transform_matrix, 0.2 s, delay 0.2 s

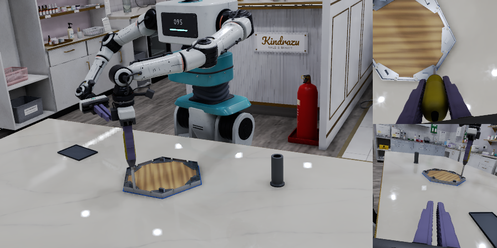R 361 -260 91, 17 96 -23, 98 -17 0, 8. L 635 235 141, 0 1 -100, 54 84 0, 34. Base. Camera 1464 1359 721, -66 -68 -34, -70 71 -7
right matrix: 0.038 0.985 0.170 0.361 0.228 -0.175 0.958 -0.260 0.973 0.002 -0.231 0.091; gripper: 0.008
left matrix: -0.844 0.536 -0.001 0.635 0.536 0.844 0.005 0.235 0.004 0.004 -1.000 0.141; gripper: 0.034
base: 0.000 0.000 0.000

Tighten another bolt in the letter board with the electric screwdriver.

right matrix: 0.038 0.985 0.170 0.361 0.230 -0.174 0.957 -0.260 0.972 0.002 -0.233 0.091; gripper: 0.009
left matrix: -0.947 -0.320 -0.002 0.635 -0.320 0.947 -0.002 0.235 0.002 -0.001 -1.000 0.141; gripper: 0.024
